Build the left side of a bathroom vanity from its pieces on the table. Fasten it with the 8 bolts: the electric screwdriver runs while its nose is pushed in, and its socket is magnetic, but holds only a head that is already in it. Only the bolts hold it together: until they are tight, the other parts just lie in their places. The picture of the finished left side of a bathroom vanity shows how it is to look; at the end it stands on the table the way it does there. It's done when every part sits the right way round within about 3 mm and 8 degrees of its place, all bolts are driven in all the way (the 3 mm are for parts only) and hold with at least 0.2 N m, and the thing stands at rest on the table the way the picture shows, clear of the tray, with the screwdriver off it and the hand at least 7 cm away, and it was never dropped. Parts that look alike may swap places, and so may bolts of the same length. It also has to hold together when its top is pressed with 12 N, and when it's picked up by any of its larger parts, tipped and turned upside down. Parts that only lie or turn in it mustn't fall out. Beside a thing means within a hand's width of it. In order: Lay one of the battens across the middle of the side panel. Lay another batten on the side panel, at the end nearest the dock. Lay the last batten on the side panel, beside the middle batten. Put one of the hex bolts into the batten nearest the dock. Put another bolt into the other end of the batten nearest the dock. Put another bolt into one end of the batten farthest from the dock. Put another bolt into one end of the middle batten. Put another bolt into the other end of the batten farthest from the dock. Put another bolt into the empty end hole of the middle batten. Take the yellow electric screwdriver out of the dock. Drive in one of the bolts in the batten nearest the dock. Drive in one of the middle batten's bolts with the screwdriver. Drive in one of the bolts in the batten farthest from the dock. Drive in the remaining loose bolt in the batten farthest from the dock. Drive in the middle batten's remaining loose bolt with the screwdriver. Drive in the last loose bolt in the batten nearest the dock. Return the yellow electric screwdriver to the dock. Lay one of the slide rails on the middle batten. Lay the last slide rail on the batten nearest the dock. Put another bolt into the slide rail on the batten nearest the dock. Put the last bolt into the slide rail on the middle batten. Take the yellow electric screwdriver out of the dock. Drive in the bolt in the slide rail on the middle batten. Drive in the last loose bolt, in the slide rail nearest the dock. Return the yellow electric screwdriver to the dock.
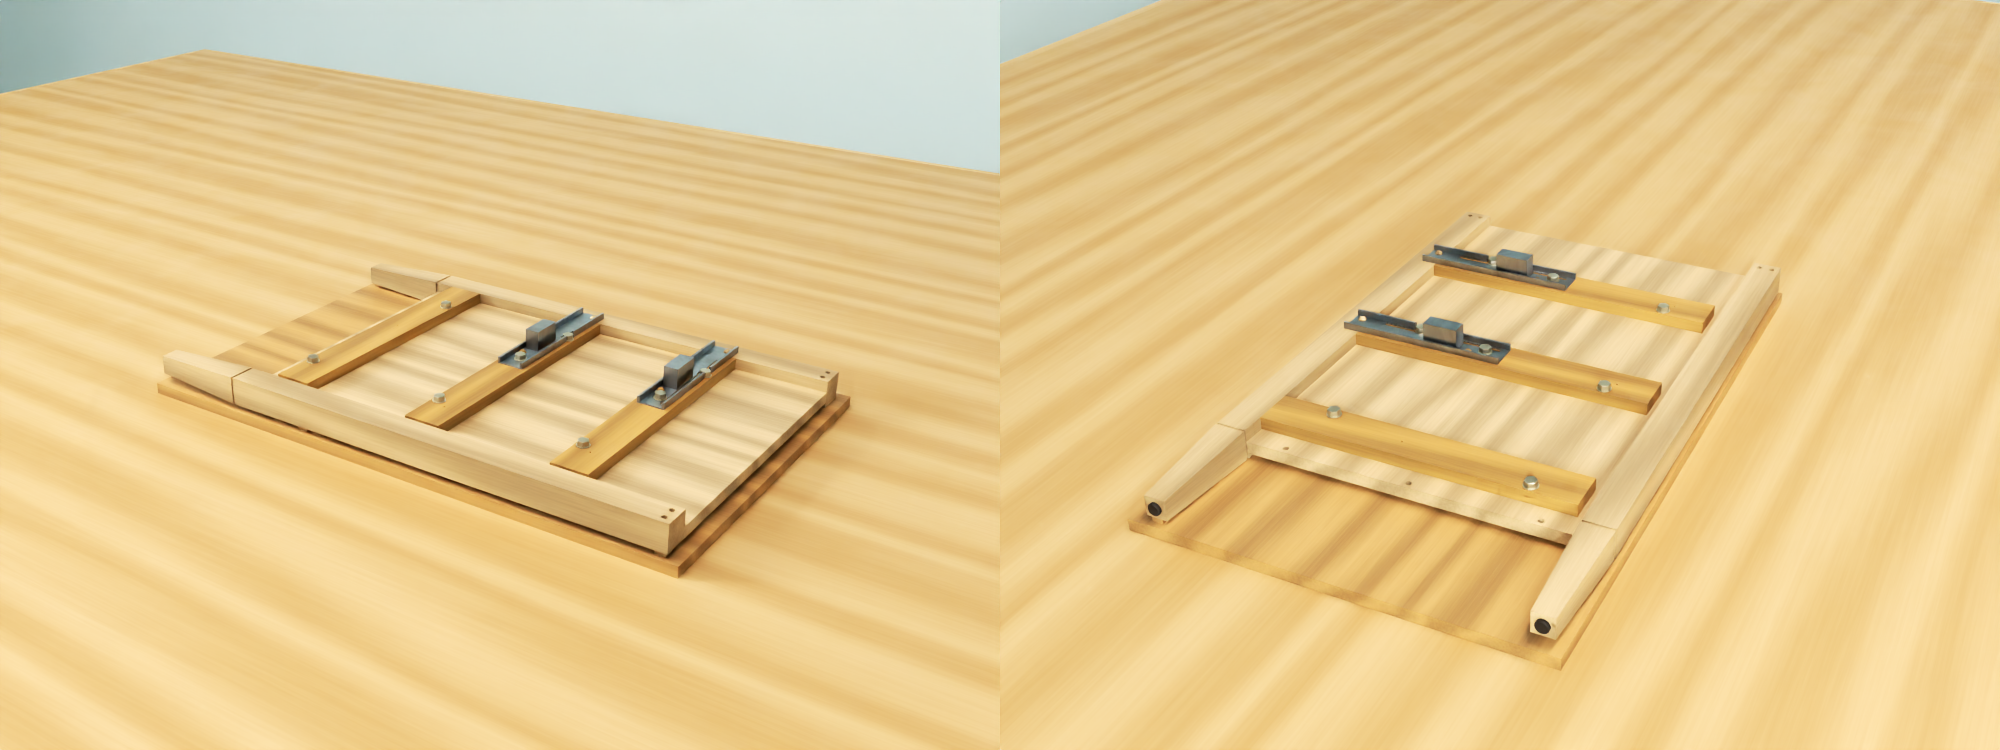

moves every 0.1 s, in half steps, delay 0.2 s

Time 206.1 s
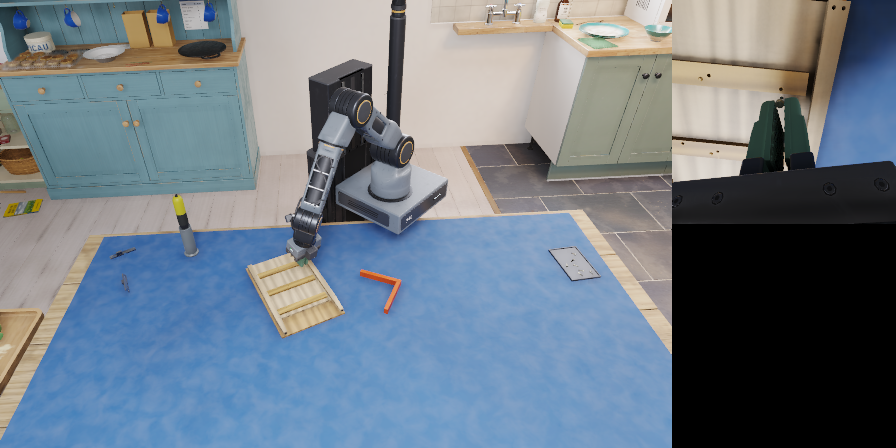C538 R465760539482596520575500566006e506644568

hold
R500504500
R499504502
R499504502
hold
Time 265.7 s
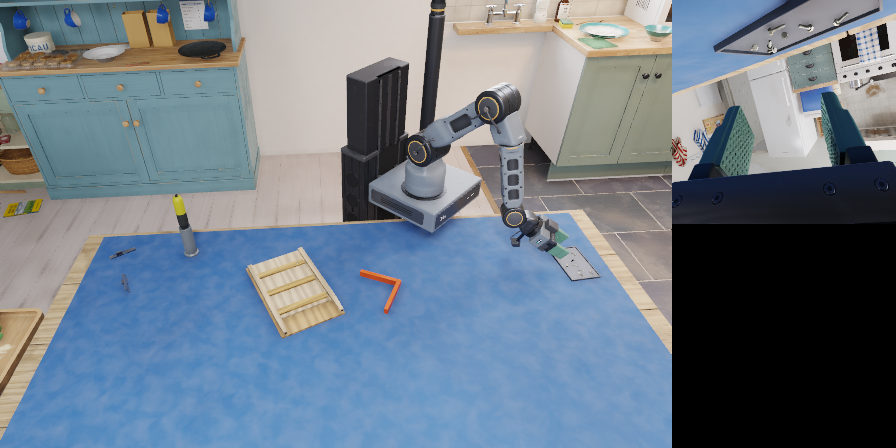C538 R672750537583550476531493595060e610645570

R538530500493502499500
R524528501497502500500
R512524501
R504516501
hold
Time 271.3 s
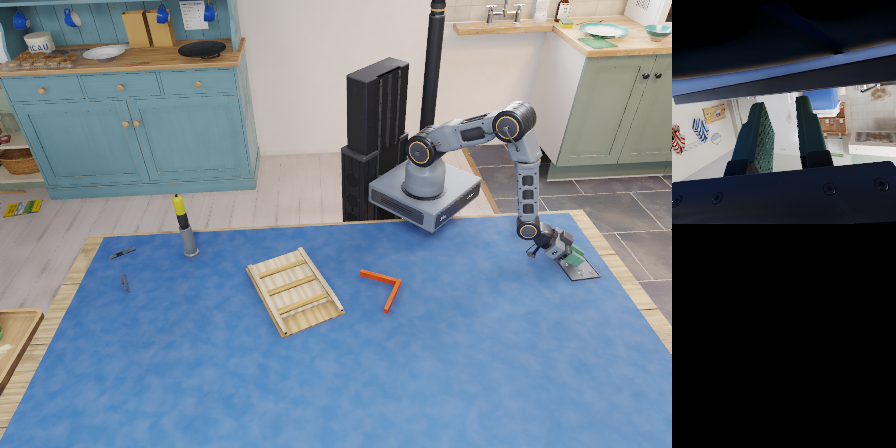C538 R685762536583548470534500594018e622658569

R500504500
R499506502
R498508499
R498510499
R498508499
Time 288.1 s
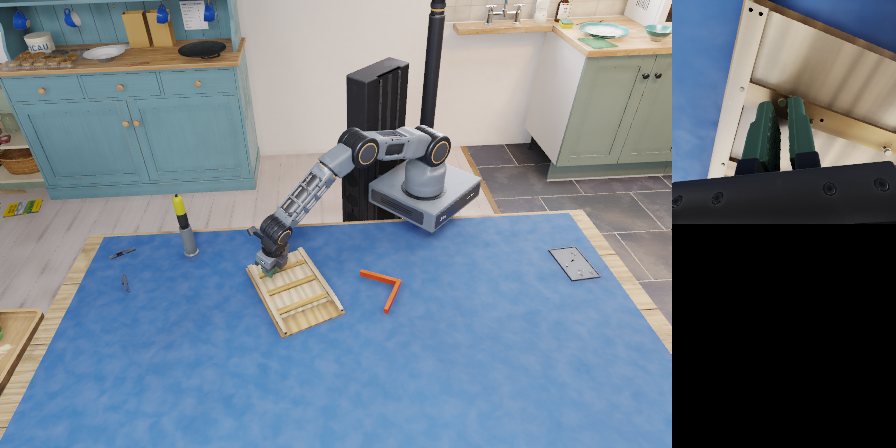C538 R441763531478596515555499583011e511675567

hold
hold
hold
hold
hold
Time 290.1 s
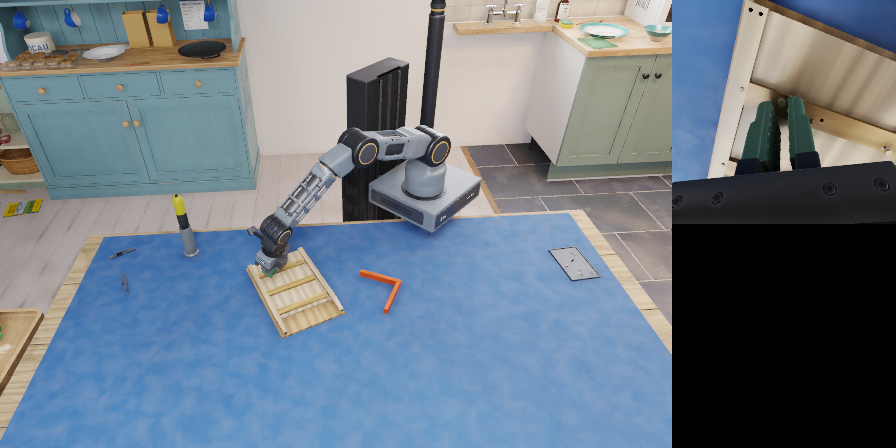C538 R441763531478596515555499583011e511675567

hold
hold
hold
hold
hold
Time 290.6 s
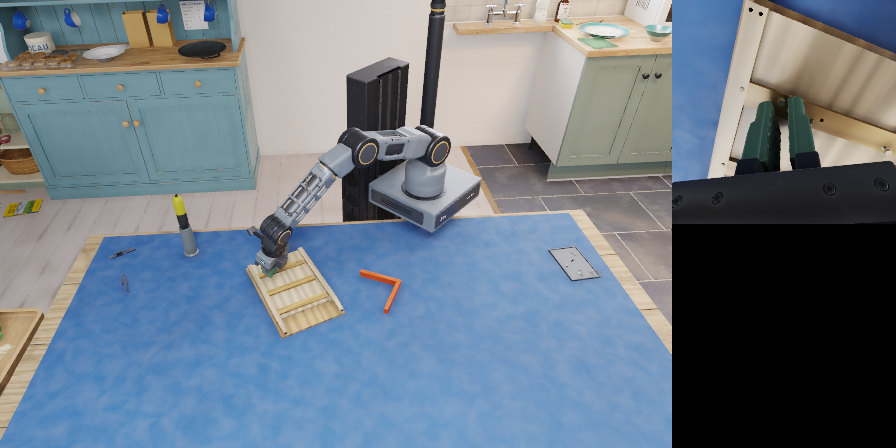C538 R441763531478596515555499583011e511675567

hold
hold
hold
hold
hold
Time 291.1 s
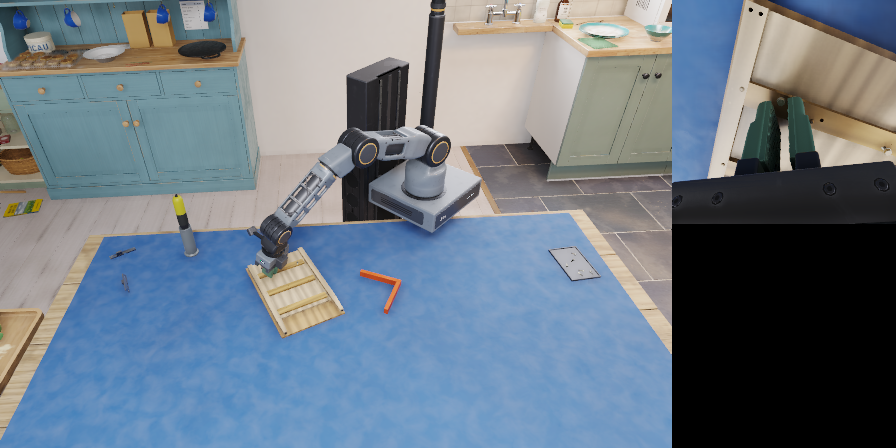C538 R441763531478596515555499583011e511675567

hold
hold
hold
hold
hold
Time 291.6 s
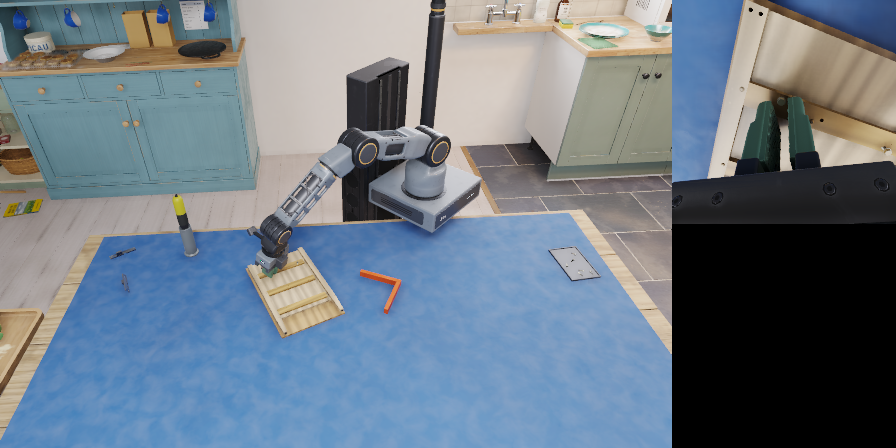C538 R441763531478596515555499583011e511675567

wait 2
R500494500
R500480500
R508466499502496501500
R526458500504490498500
R549456503511482493500
R573460504517472488500
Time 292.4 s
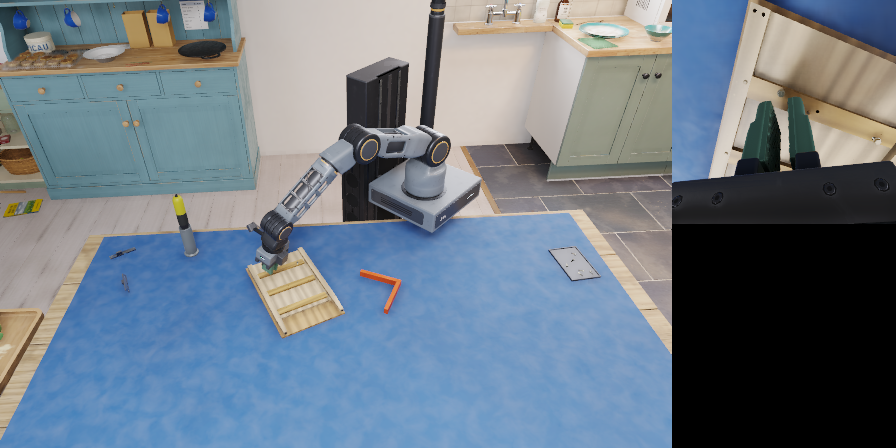C538 R441759531478596515555499584011e512672568

R590464505522464485500
R600470503524460483500
R604474503525458481523
R605480506526458480500
R602484509526456480500
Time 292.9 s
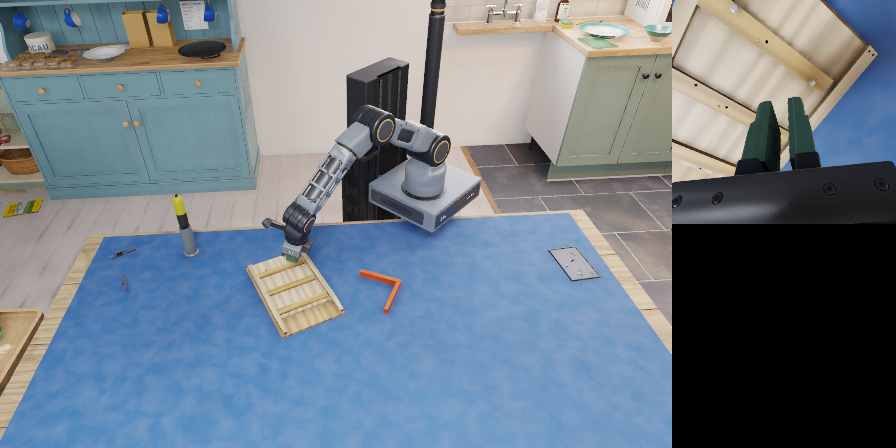C538 R463748531483595526526479594011e522657567

R601488508526454480500
R602488507528452481500
R605486506528452481500
R607486506528450481500
R607488506528450481500
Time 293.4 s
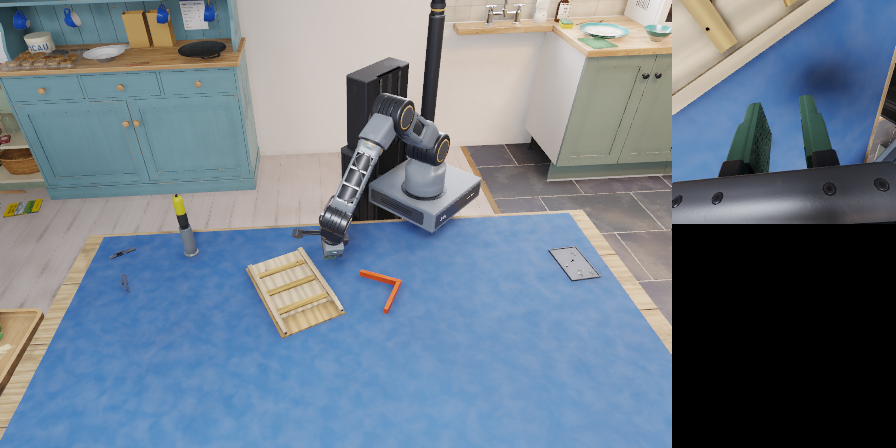C538 R490744533485590542481456588032e535647565

R606490505528448484500
R606492502528446484500
R604492501531446484500
R604496503532446485500
R604498503531444486500
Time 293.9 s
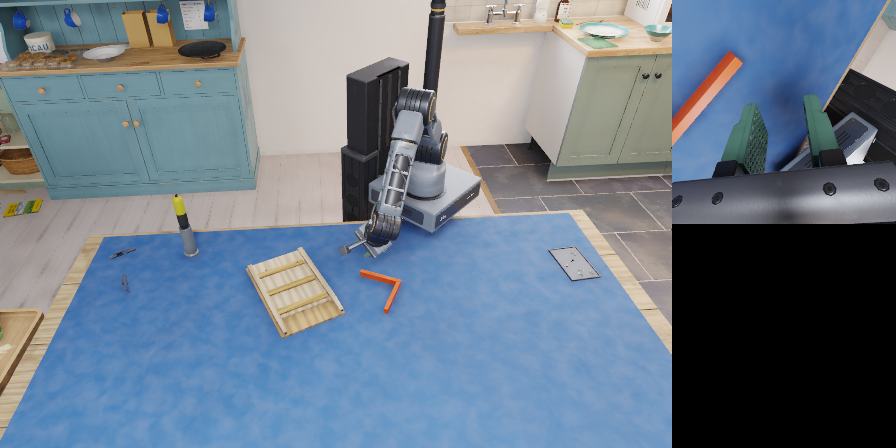C538 R518741533475581554438444555034e550642563

R602496507530442488500
R599494507531442489500
R599496507532442492500
R600498505531442494500
R602498507532440495500
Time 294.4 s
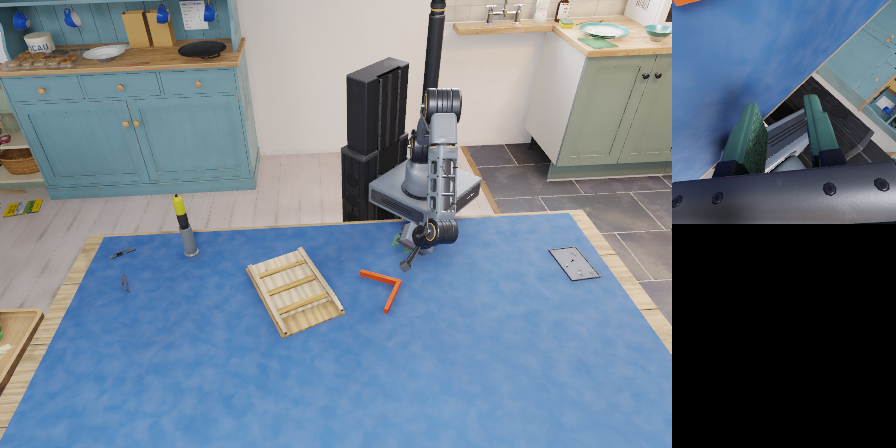C538 R545740534453568556417444499034e568641560

R600500505531442496500
R599500507531442499500
R598500508530442501500
R598500508529442502500
R597500506526446503500
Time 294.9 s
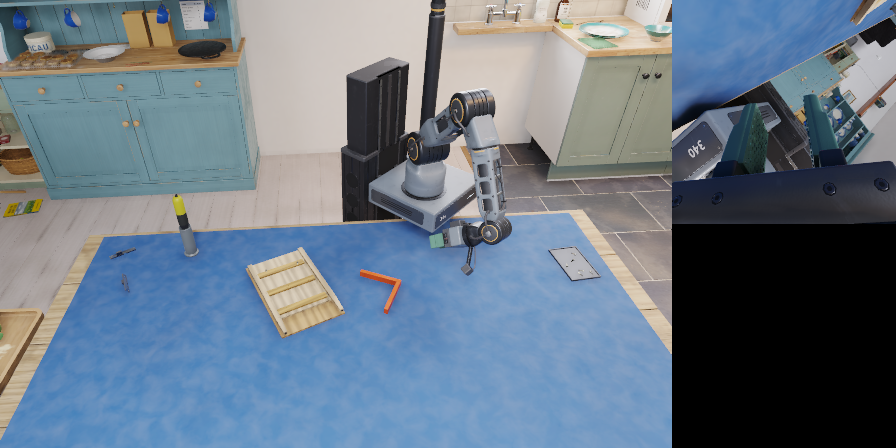C538 R571739535427555541433454442034e588643560

R597498506525448504500
R599498507525450504500
R599502507522452505500
R602506507519454505500
R602508509518456506500
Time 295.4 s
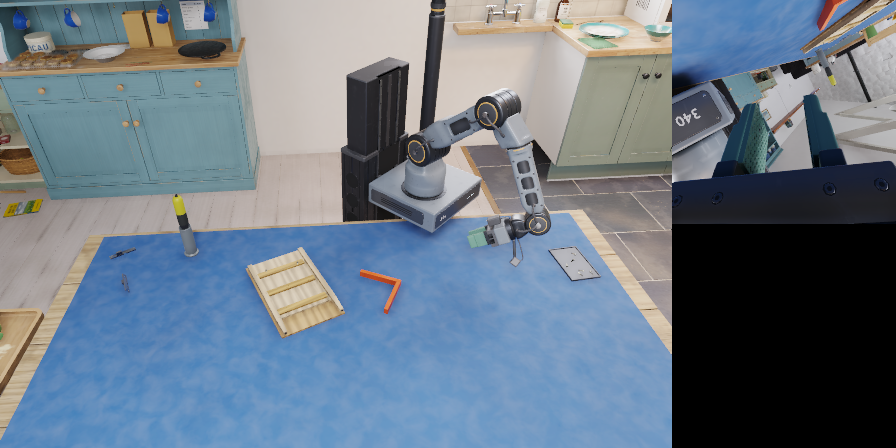C538 R598739537412546513472471409034e608647566

R602510509518458506500
R601510508516462505500
R599510507515464504500
R602510504513466503500
R603512502512468504500
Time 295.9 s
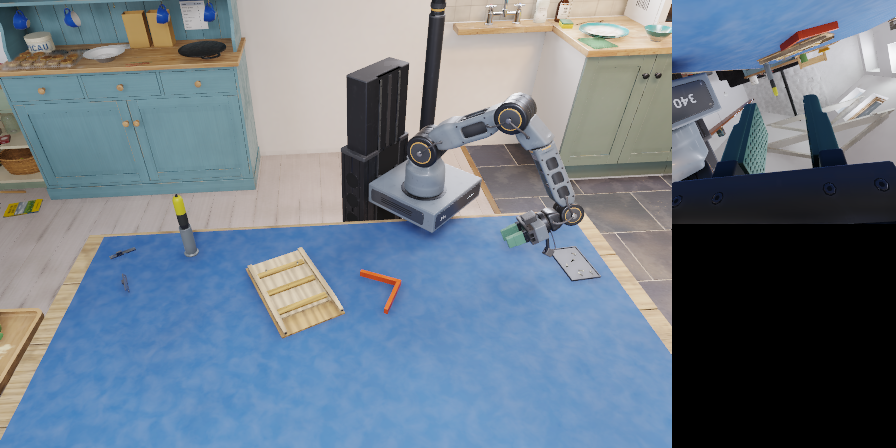C538 R625741539410541485510486401034e624654575

R606514502510470503500
R606516502510474500500
R601518501510476500500
R596522502508476499500
R593526505505478497500
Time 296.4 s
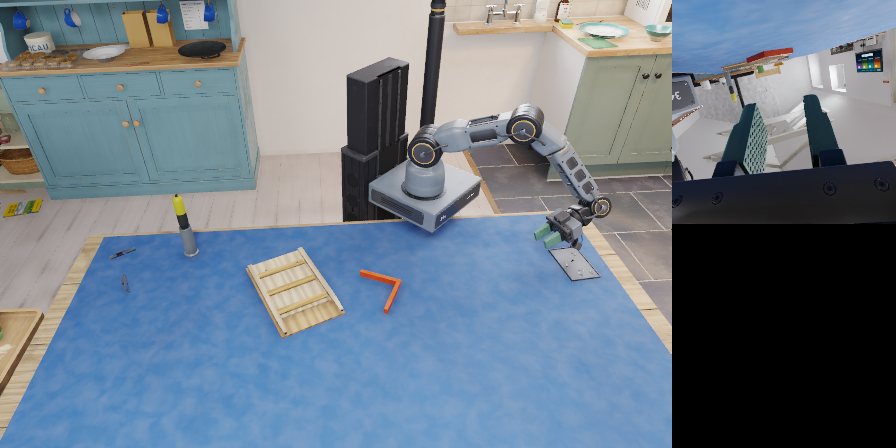C538 R653744540416541465537497407034e636667582

R586526507504482495500
R577528505504486495500
R563530501502488494500
R546532500501492496500
R528532500501494496500
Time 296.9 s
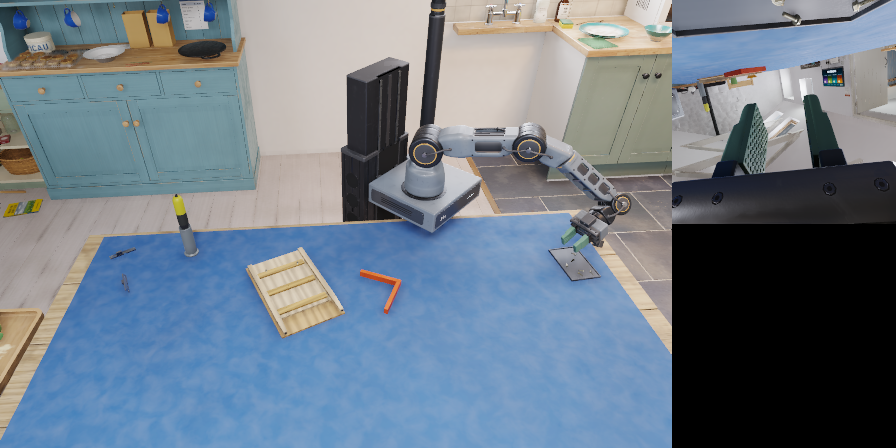C538 R676751541423545454552501414034e644685587

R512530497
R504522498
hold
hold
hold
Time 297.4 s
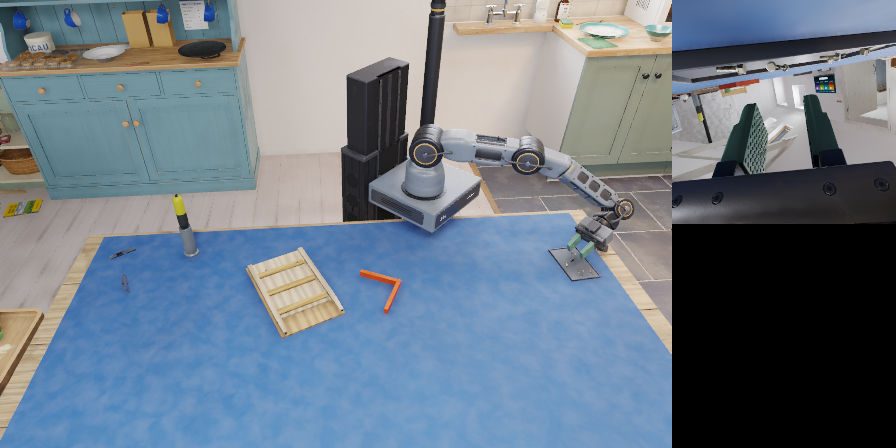C538 R682758541426546451555500416034e646697588

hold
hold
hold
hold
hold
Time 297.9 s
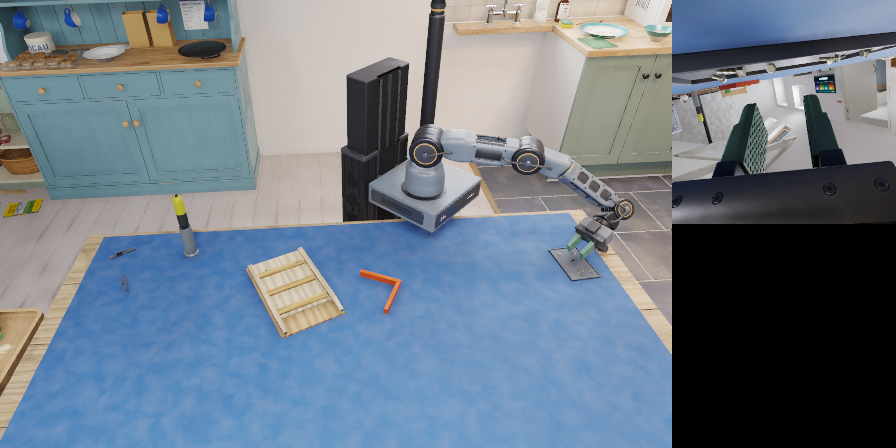C538 R682758541426547451555500416034e646697588

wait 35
R500504500500500500481
R500512500500498500500
R500516503
R502516504500498500500
R502514504
R500514503
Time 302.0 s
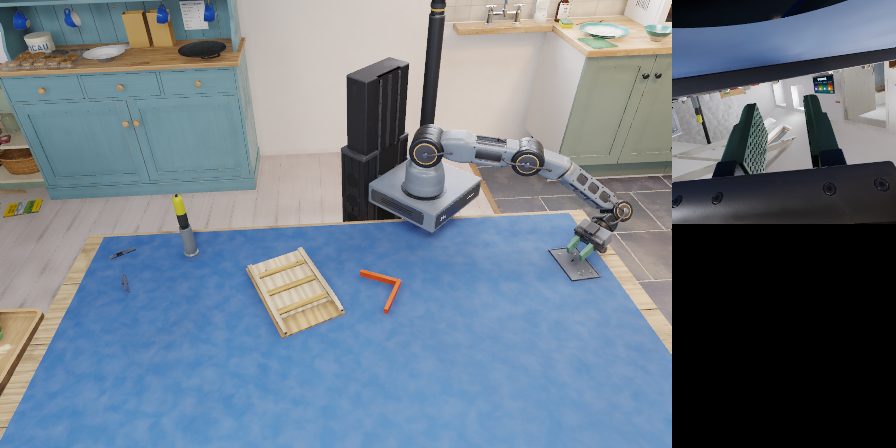C538 R682760542427547451556500417034e646698588

R499512502
R500508500
R500506500
R500506500
R500506500
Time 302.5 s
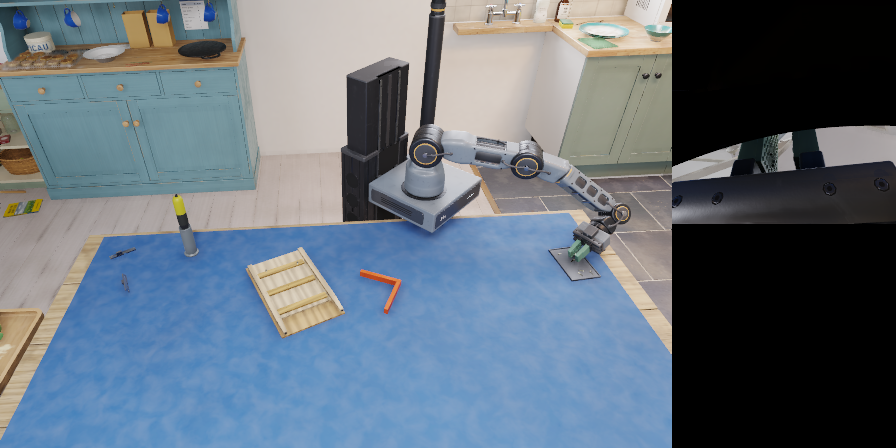C538 R682763542427547450556500417015e646701589

hold
hold
hold
hold
hold
R498502499
hold
R498502499
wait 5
R500500500
R500498500500500500485
hold
hold
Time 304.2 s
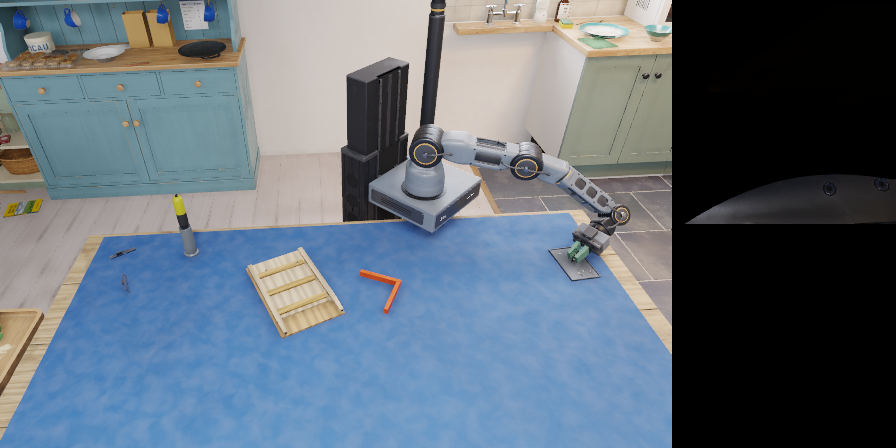C538 R682764542427547450556500417015e646702589

hold
hold
hold
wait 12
R500496500
R497482500
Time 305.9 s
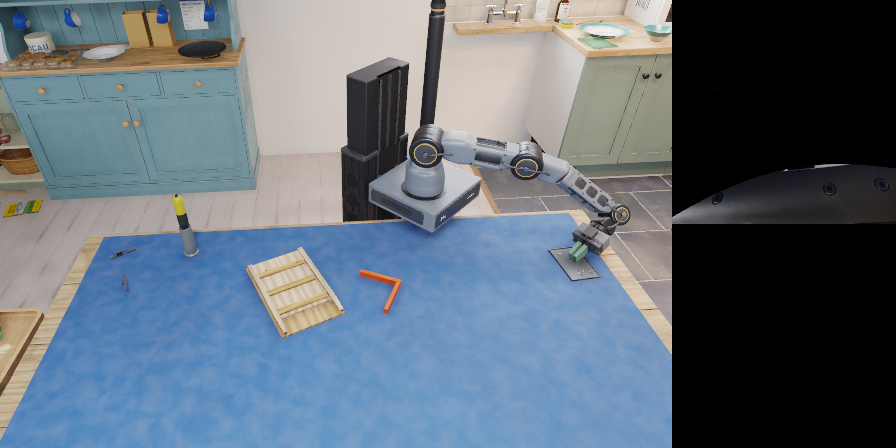C538 R682764542427547450556500417006e646702589

R493468499498500499500
R478456498498504496500
R461452495495510493500
R437454489493516489500
R418462484491520485500
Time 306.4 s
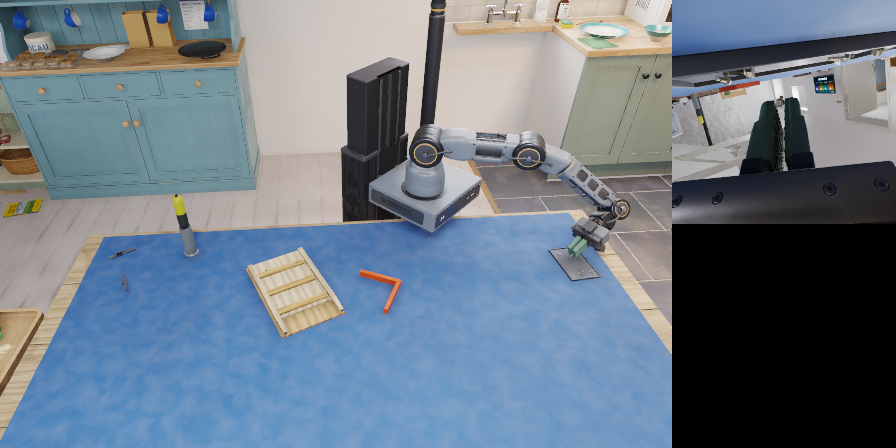C538 R678757542427547451555498416006e646693588

R406466480491522483500
R402470479491524483500
R399476479490526484500
R399480479490526484500
R402482479489526481500
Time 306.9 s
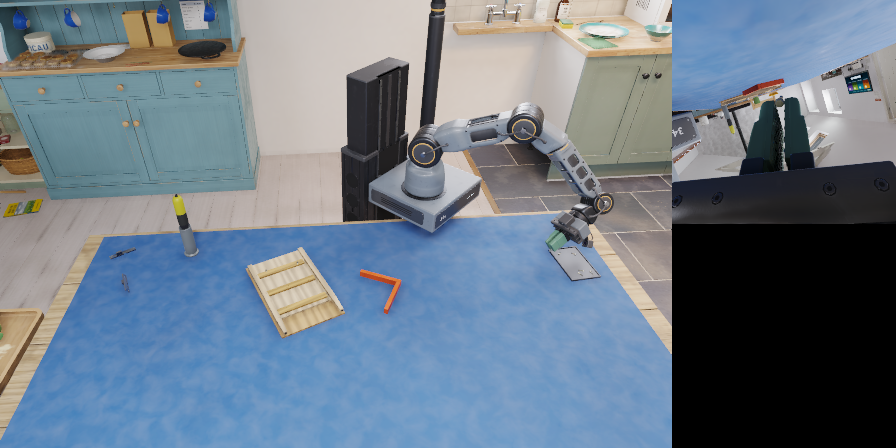C538 R658749538426553459540485409006e637666584

R401482480489526481500
R399484479488526483500
R399486479488524483500
R401486477489524481500
R402488476491524483500
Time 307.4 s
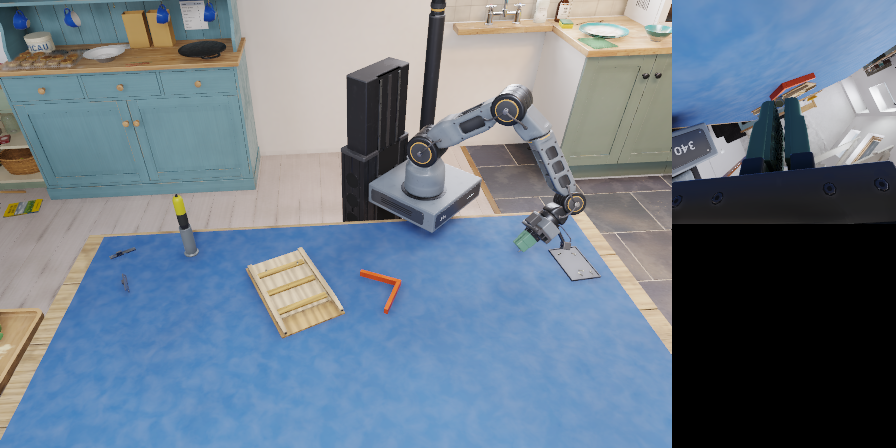C538 R629744532428563471512470405006e621649578

R401492477490526484500
R401494480488524483500
R402492482488524483500
R402492482488524483500
R404494480488524483500
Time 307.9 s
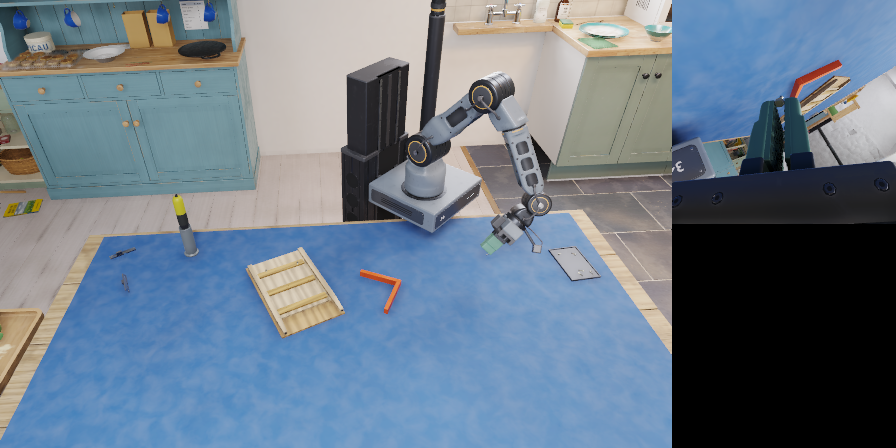C538 R602741527433572480486461409006e604638575

R406494480489524481500
R408494481491524483500
R407496482490524484500
R404498480488524483500
R401498477488524483500
